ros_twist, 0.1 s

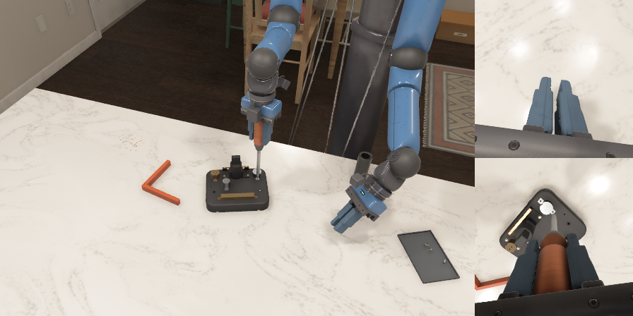R 461 46 956, 1 1 -100, -26 97 1, 32. L 450 332 832, 61 -22 -76, -48 -87 -13, 10. Base. Camera 1082 658 1674, -49 -55 -68, -75 66 0

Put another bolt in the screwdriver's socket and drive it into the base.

right_twist: {linear: {x: 0.005, y: -0.002, z: -0.017}, angular: {x: 0.00, y: 0.00, z: 0.00}}
right_gripper: {position: 0.000}
left_twist: {linear: {x: -0.131, y: 0.180, z: -0.009}, angular: {x: -0.08, y: 0.82, z: 0.39}}
left_gripper: {position: 0.010}
cmd_vel: {linear: {x: 0.000, y: 0.000}, angular: {z: 0.00}}
